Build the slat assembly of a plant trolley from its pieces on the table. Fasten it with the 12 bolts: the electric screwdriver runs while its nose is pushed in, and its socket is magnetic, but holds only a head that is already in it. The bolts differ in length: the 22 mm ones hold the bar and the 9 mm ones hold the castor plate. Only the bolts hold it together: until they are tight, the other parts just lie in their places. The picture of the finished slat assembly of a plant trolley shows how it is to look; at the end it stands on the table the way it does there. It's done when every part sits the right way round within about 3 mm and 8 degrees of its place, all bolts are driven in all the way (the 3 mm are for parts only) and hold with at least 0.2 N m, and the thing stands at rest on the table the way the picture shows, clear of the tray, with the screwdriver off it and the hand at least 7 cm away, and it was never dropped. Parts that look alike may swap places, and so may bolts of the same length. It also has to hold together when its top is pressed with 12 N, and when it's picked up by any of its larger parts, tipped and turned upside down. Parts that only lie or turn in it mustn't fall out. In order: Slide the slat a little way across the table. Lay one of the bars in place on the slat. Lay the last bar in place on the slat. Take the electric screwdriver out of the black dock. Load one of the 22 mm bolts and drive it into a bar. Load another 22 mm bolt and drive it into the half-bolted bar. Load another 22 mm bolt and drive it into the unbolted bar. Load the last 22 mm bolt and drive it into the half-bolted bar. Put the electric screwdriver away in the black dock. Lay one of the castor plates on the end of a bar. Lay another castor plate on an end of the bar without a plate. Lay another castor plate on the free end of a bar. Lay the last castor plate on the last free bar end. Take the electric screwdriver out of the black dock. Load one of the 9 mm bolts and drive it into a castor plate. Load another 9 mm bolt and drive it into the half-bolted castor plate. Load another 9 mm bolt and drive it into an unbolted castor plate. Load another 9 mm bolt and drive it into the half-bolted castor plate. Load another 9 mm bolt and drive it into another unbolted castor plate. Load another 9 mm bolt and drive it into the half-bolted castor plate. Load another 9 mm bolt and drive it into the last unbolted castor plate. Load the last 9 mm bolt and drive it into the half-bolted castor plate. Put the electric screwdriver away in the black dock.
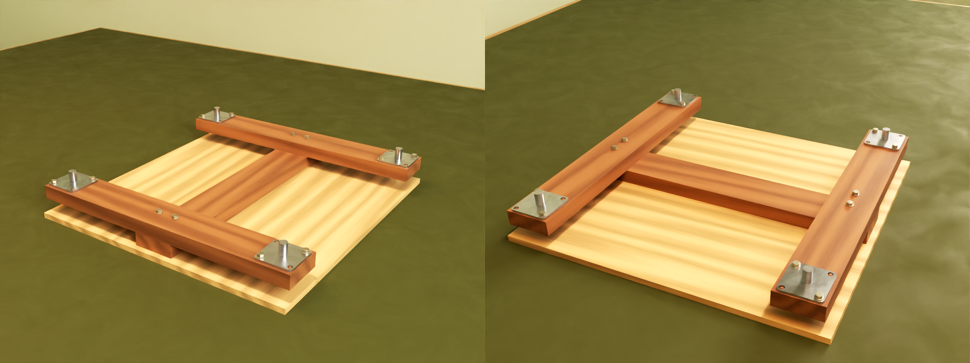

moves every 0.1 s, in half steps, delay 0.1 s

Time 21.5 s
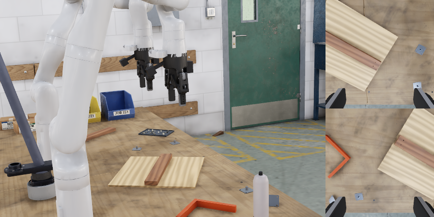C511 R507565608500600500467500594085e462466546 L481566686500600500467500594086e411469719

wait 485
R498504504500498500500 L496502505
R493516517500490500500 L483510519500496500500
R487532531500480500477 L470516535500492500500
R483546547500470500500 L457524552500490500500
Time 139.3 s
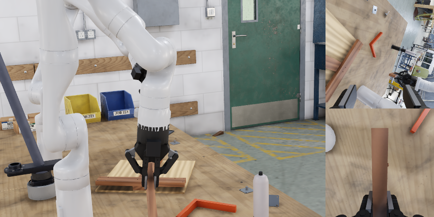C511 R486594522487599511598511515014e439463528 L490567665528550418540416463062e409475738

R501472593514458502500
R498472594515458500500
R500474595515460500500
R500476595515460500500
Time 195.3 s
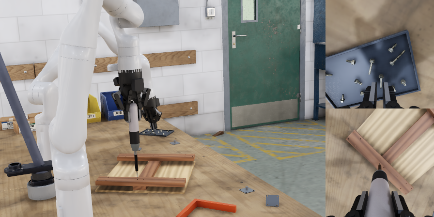C511 R472576614499600500583501556032e454464544 L483632794512599512428500570008e414503773

R500506500 L500510500
R500504500
L501504498
R500500500 L503502499
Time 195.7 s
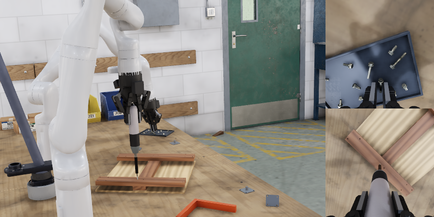C511 R472578614499600500583501556032e455464545 L483634794512599512429500570008e414504774

R500500500 L503504499
R500500500 L503504499
R500500500
hold
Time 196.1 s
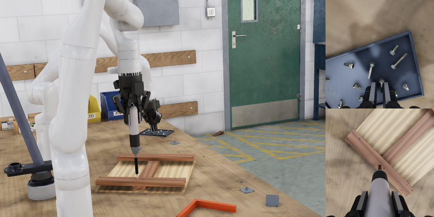C511 R472579614499600500583500556032e455464545 L484634794512599512429500570008e415505774

hold
L501504498500500500492
hold
hold
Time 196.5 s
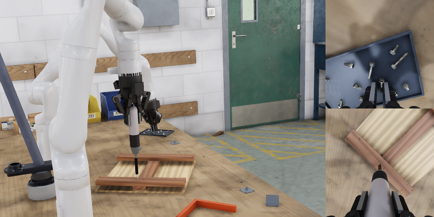C511 R472579614499600500583500556032e455464545 L484634794512599512429500570002e415505773

L501498498
hold
hold
L499504502
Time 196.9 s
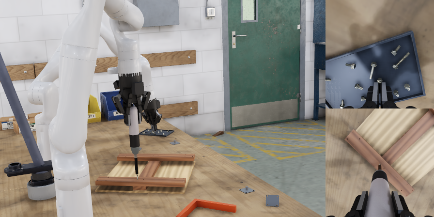C511 R472579614499600500583500556032e455464545 L484634794512599512429500570002e415505773

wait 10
L500498500
R500502500 L499478497498500499500
R500508500 L497456490496496498500
R500510500 L494440467488484497500
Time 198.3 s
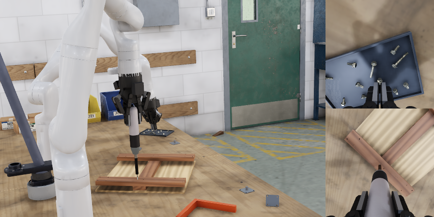C511 R472579614499600500583500556032e455464545 L484631794512599512428501570002e414504773

R500508500 L487448438479474498500
R500508500 L483462420471466497500
R500508500 L480478407466460499500
R498506499 L478486400462456502500
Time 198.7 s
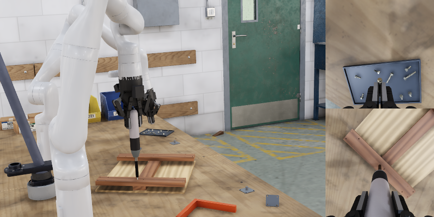C511 R472582614499600500583501556032e457465546 L481621780513599498415512552002e408497770

R498506499 L478482400464456503500
R499510497 L478484402464458504500
R499510497 L479484403465458507500
L480484401463458511500
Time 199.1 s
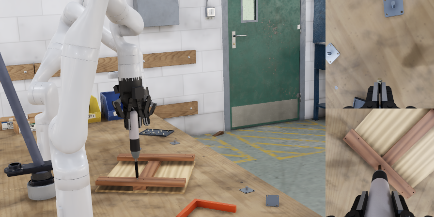C511 R472582614500600500583500556032e457465546 L476617756514596475403518514002e402493768

L478484400462460513500
R499508497 L478486402462460514500
L478484400463460517500
L478484400464462520500
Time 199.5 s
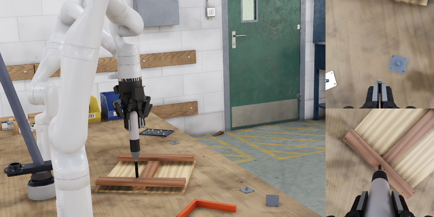C511 R472583614500600500583500556032e457465546 L471613735515588455402506480002e399493768

L479488403464464520500
L485496405466468519500
L491504412473474517500
L500512431485486511500
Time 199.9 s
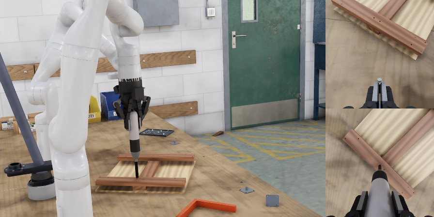C511 R472583614500600500583500556032e457465546 L468612717515579440409488460002e399494770

R501508498 L506516455492494503500
L505512478
hold
L500500500
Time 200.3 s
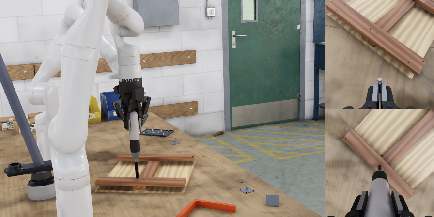C511 R472583614499600500583500556032e458465546 L469614709516576437412482457002e403497771

hold
hold
R498508499
hold
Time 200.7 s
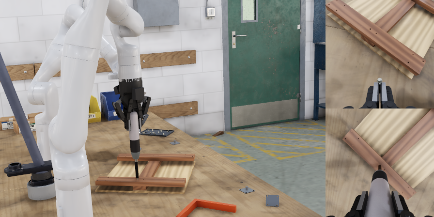C511 R472583614500600500583500556032e458465546 L469614709516576437412483457002e403497771

hold
hold
hold
hold
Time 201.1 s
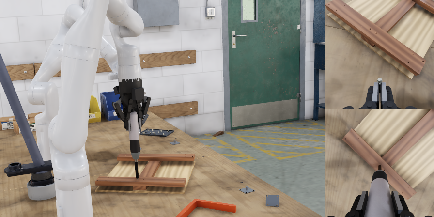C511 R472583614500600500583500556032e458465546 L469614709516576437412483457002e403497771

R499508497
hold
hold
hold
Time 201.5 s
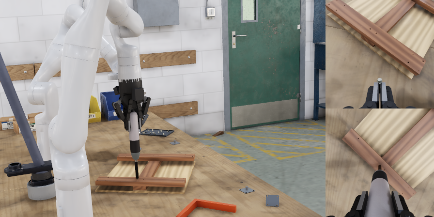C511 R472583614500600500583500556032e458465546 L469614709516576437411483457002e403497771

hold
hold
hold
hold
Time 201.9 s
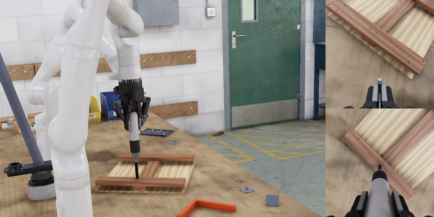C511 R472583614500600500583500556032e458465546 L469614709516576437411483457002e403497771

R501508498
hold
hold
hold
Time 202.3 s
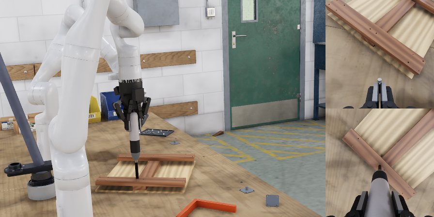C511 R472583614499600500583500556032e458465547 L469614709516576437412483457002e403497771

R499508497
hold
hold
hold
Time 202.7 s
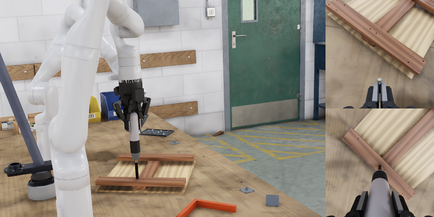C511 R472584614500600500583500556032e458465547 L469614709516576437411483457002e403497771

hold
hold
R499508497
hold
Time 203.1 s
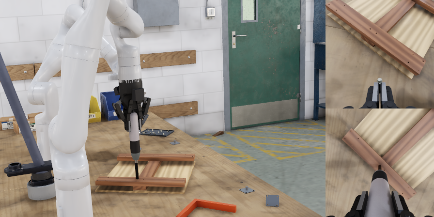C511 R472584614500600500583500556032e458465547 L469614709516576437411483457002e403497771

hold
hold
R499508497
hold
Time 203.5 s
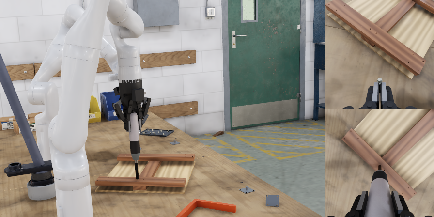C511 R472584614500600500583500556032e458465547 L469614709516576437412483457002e403497771

hold
hold
hold
hold
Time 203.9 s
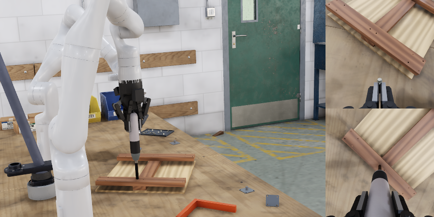C511 R472584614500600500583500556032e458465547 L469614709516576437411483457002e403497771

hold
hold
hold
hold
